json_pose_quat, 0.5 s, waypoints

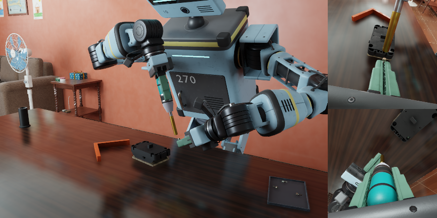R 498 103 226, 5 35 -94, -69 -67 -28, 35. L 507 168 93, -14 -85 -51, -99 16 0, 2. Base. Camera 1237 604 414, -80 -55 -25, -57 82 -1
{"right": {"position": [0.498, 0.103, 0.226], "rotation": [0.172, -0.913, 0.368, 0.044], "gripper": 0.035}, "left": {"position": [0.507, 0.168, 0.093], "rotation": [0.379, 0.562, -0.661, 0.322], "gripper": 0.002}, "base": [0.000, 0.000, 0.000]}

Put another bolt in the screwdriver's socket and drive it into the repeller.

{"right": {"rotation": [0.173, -0.912, 0.368, 0.044], "gripper": 0.000}, "left": {"position": [0.506, 0.162, 0.093], "gripper": 0.000}}
